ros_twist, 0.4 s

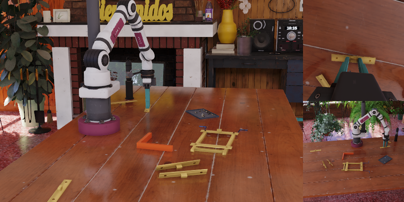R 123 378 17, 0 0 -100, 13 -99 0, 28. Camera 556 -1611 514, -20 95 -23, 98 20 -1

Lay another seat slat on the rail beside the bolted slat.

twist: {linear: {x: 0.000, y: 0.000, z: 0.000}, angular: {x: 0.00, y: 0.00, z: 0.00}}
gripper: {position: 0.024}
